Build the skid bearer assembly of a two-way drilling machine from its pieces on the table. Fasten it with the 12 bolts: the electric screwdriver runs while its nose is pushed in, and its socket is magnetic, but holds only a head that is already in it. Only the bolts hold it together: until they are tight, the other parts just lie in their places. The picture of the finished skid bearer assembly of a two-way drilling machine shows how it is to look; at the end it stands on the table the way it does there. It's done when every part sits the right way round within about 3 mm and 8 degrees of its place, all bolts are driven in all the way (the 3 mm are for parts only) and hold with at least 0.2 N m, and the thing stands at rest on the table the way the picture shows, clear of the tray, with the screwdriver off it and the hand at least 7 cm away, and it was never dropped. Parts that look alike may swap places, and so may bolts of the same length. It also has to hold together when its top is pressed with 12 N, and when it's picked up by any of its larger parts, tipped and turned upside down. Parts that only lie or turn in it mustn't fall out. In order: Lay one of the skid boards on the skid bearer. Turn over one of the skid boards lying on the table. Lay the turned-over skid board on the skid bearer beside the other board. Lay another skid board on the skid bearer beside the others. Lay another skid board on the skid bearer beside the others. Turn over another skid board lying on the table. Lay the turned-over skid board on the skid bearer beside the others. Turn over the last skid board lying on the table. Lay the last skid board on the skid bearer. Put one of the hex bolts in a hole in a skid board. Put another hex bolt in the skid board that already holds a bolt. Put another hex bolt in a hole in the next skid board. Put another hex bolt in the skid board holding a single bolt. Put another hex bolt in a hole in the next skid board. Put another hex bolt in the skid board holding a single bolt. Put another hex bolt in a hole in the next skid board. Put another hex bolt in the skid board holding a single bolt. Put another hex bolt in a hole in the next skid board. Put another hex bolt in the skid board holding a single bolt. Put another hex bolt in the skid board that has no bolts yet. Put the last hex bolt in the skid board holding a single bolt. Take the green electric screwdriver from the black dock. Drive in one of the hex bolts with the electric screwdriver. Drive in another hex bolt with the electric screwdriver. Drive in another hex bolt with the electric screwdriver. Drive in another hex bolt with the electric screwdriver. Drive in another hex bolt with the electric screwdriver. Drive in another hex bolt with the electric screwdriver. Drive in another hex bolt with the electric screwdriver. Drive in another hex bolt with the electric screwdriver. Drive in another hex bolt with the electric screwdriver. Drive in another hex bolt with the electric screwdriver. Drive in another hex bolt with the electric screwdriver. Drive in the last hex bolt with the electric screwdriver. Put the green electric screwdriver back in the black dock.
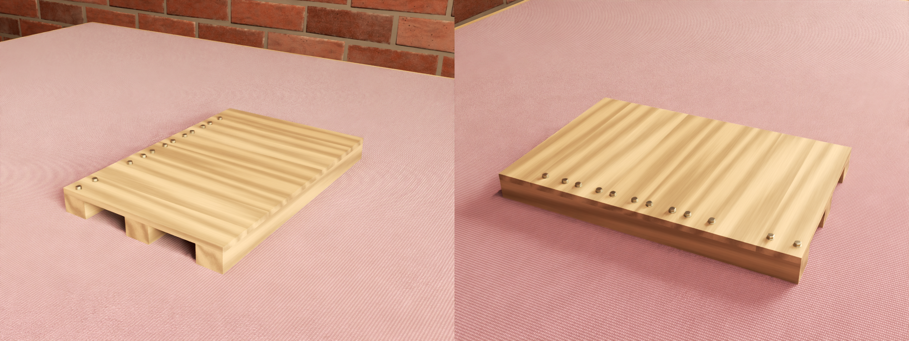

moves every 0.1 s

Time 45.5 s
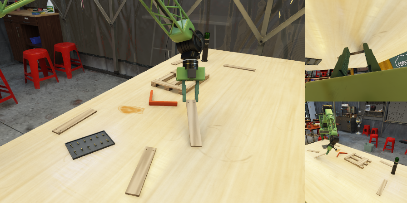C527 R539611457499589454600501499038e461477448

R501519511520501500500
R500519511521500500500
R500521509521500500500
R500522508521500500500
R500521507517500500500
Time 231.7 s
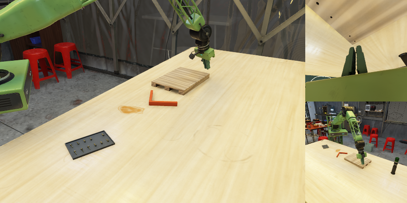C527 R585616577531593521445500583006e491480521

R498505499
R497505499
R497506499
R498505498
R500505499
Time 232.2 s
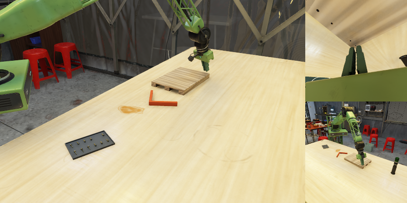C527 R583620576531593521445500583006e491481521

R500505500
R500504501
R500502500
hold
R500501500
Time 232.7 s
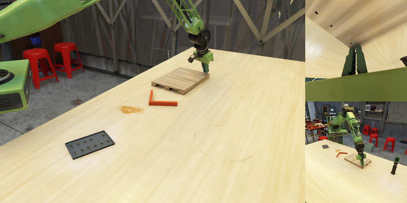C527 R583621576531593521445500583006e492482521

R501501500
hold
hold
R500500501
R500501501
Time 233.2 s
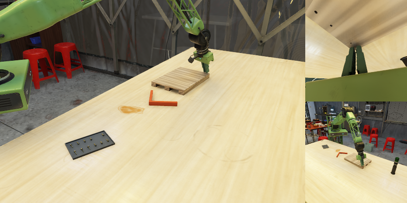C527 R584622576531593521445500584006e492482521

R500501500
hold
R500502500
hold
R500501500
R500501500
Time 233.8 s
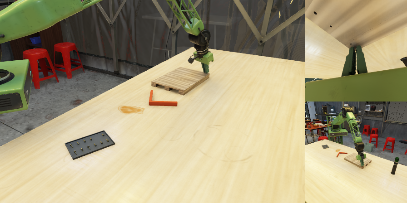C527 R584622576531593521445500583006e492483521

R500502500
R500503500
R500503500
R500504500
R500504500
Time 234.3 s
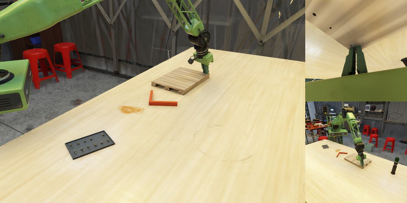C527 R584623576531593521445500583006e492483521

R500500500
hold
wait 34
R500500500500500500514
R500500500500500500506
hold
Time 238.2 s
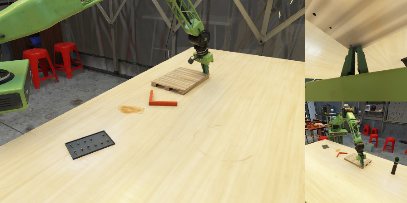C527 R584623576531593521445500583009e492483521

hold
hold
hold
R500500500
R500499500
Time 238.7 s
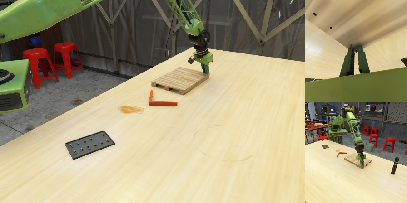C527 R584623576531593521445500584012e492483521

R499492499
R496480497500501501500
R486476489500503505500
R471483477500506511500
R460492468499508515500
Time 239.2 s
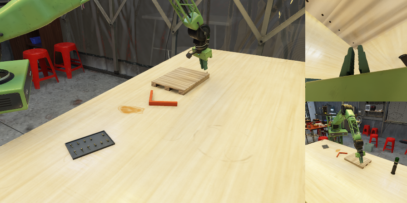C527 R577615571525595520449495586012e489474518

R456495465499509516500
R455496464499509516500
R455498464500509517500
R454498465500510518500
R454500465500510518500
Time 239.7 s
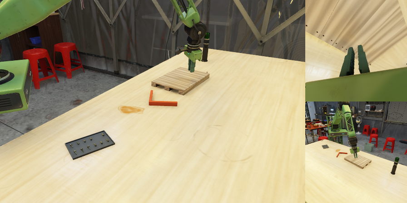C527 R553613553500598518468483593012e487462508

R454500466500510518500
R453500466500510518500
R453500466501511518500
R453498466501511519500
R454498466501511519500
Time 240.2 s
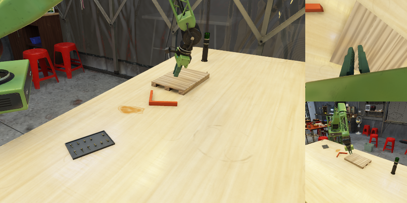C527 R528612536473594522493475597012e488455497

R454499467502512519500
R454498467502513519500
R455498467503513520500
R455499467503514521500
R456501467503515521500
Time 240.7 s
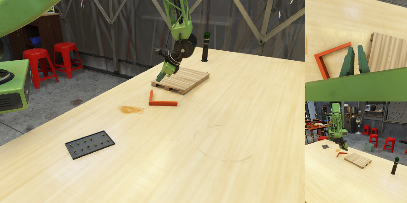C527 R503611519450579536526474593012e493454483

R458502469503515521500
R461504472503514520500
R467504476502513518500
R473503480502511515500
R481502486502507510500
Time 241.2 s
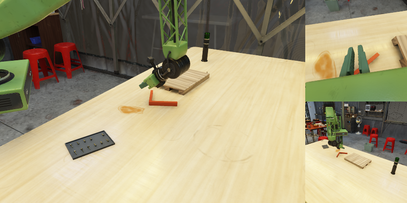C527 R484612505439558553555483582012e502462468

hold
R498500499
hold
hold
hold
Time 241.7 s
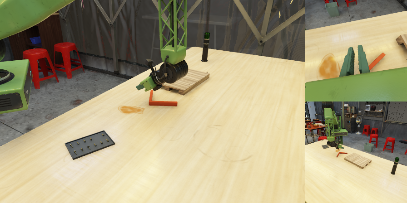C527 R482612504438555555558484580012e503464466

hold
B495497496
B486490489
B475482481
B465474473
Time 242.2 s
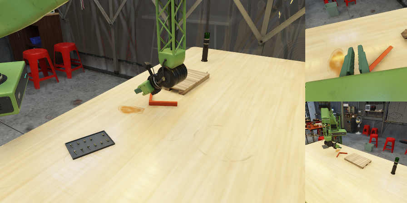C527 R481612494439555557560485579012e500464455

B458468468
B454463464
B453459461
B453458461
B456459463
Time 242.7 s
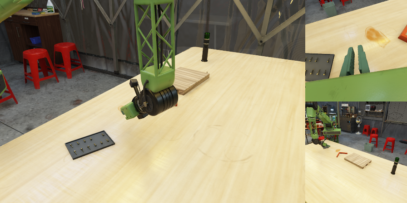C527 R470612443449555566571484569012e486464406

B463462467
B470468472
B478475479
B487484487
hold
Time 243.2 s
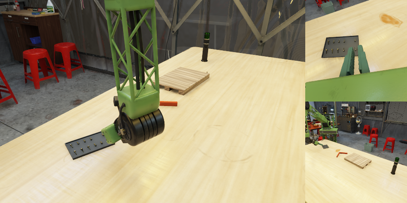C527 R463612414454555570576484563012e474464372

hold
hold
hold
hold
hold
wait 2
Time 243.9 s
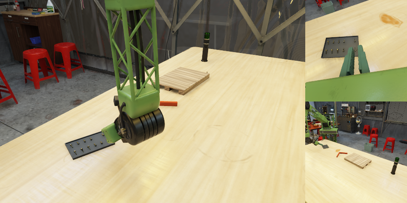C527 R464612415454555570576484563012e474464373

hold
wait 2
R499508499
R499519498
R499524497
R499521497500501500500
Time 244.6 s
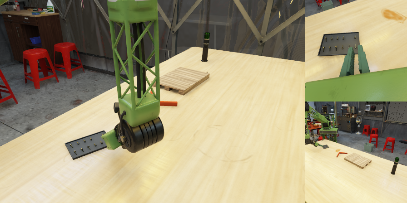C527 R463619414454555570576484563012e477469372

R499513498
R500506500
hold
hold
hold
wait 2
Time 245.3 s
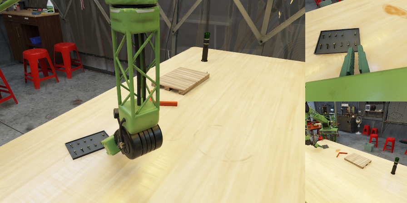C527 R463622414455555570577484562012e479473371

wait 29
R498500502500501500500
R497500504500502500500
R497501505500502500500
R498501504500502500500
R497501504
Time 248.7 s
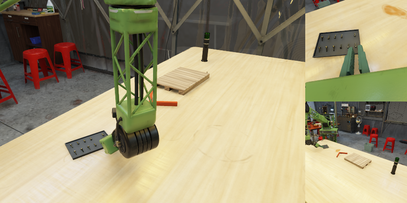C527 R462623416456555571578485560012e479473372

R496500504
R496501505
R496501505
R497501505
R497500505
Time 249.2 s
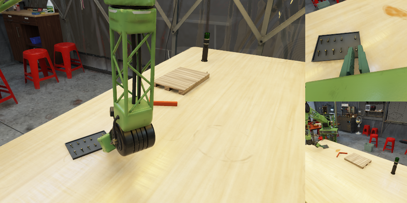C527 R460623418457555571579485560012e479473374

R496501504
R496501504
R497501505
R497502504
R498504502
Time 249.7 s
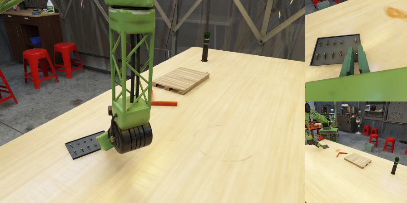C527 R458623421457555571579484560012e479473376

R500505500
R500505499
R500504499
R500503500
R500503500
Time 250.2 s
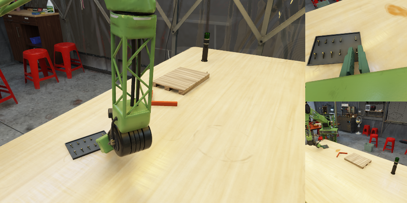C527 R458626421457555571579485560012e480476376

R500504500
R500500500
hold
hold
hold
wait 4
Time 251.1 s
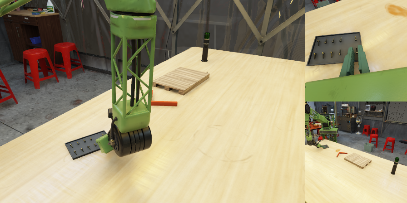C527 R458626420457555571579485560012e480476376

R501501500500500500488
hold
hold
hold
hold
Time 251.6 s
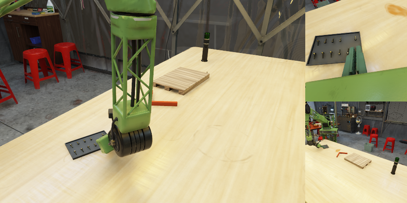C527 R458626420457555571579485560005e481476376

hold
hold
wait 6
R500495501
R502483502500499499500
R509475507500495494500
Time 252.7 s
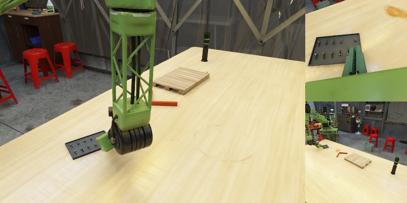C527 R459623421457555571578484560005e479473376

R522476515500488485500
R532480523501483478500
R536482527501481475500
R538485528501481475500
R539489529501480476500
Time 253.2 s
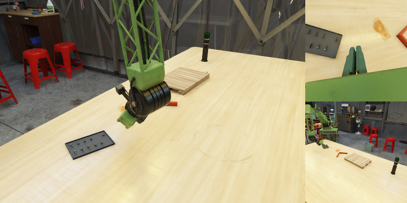C527 R475612432461570559546459579005e470456393

R540494529502480477500
R541498530502480478500
R542501530501479478500
R543501531501479478500
R543501530501480478500
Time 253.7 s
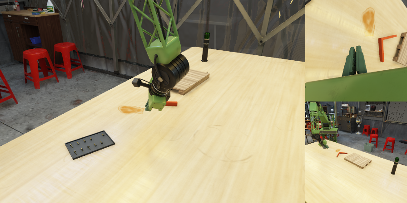C527 R497611448472583548494448585005e466454410

R543502530500480479500
R543502531500480479500
R543502531500480480500
R543502531500481480500
R543503531499481480500
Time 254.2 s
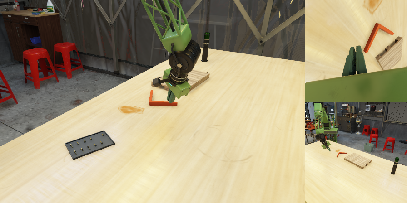C527 R521612464488591540445460573005e466458423

R543504531499481480500
R543504531499481481500
R542504530498482482500
R540504528498484483500
R535504525498486485500
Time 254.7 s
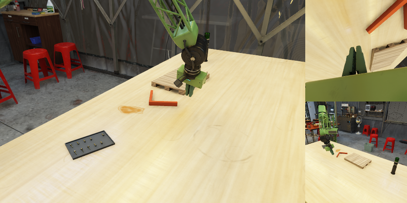C527 R544613481505593536414486549005e468466434

R529505520498488487500
R520503514499491490500
R509503507
hold
hold
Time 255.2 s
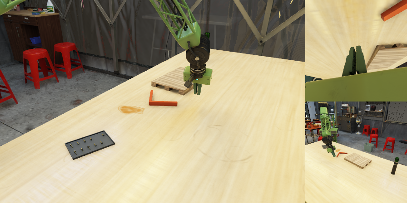C527 R553615487514592536407499538005e469471438

hold
B500501500
B504506501
B512513504
B520523506
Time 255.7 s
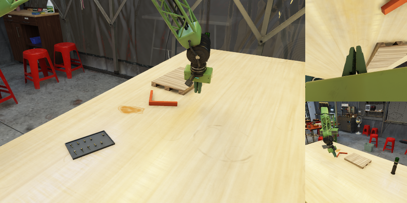C527 R555615492513592536407499537005e471471441

B526532508
B532539510
B537544511
B541548512
B543549513
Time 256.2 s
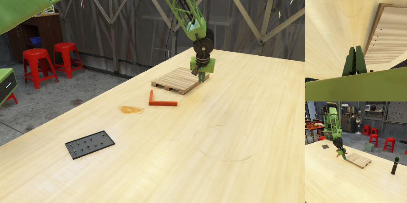C527 R566615527512592536406499533005e483471471

B543549513
B542547512
B540543511
B536538510
B530531509
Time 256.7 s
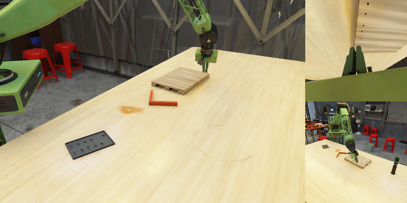C527 R578615564510592537404499529005e498471505

B523524507
B515516504
B507507502
hold
hold
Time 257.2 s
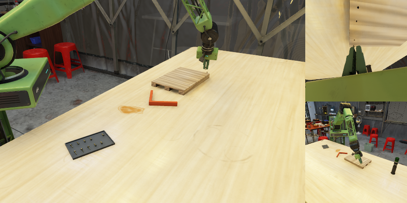C527 R580615573510592537404499528005e502471516

hold
hold
hold
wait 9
R500501500
R500503499
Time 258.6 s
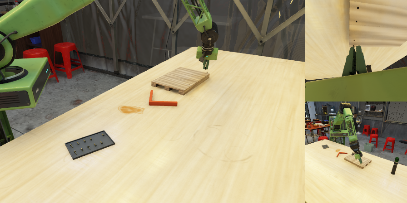C527 R580615573510592537404499528005e502471516

R500505498
R500505497
R500505498
R500505498
R500506498
